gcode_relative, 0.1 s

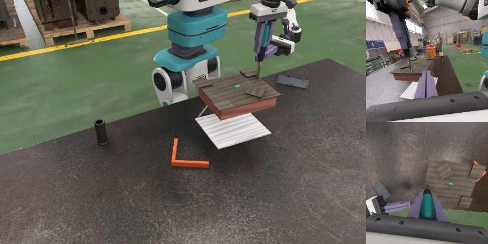R 472 -93 311, -7 2 -100, -28 -96 0, 27. L 399 11 214, 0 -99 -14, -100 0 0, 2. Base. Camera 1111 -1067 802, -60 54 -59, 67 74 0

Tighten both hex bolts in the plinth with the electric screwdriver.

T1 G91 G1 X0.0 Y0.0 Z0.0 A0.0 B0.0 C0.0 S0.0
T2 G91 G1 X0.0 Y0.0 Z0.0 A0.0 B0.0 C0.0 S0.1
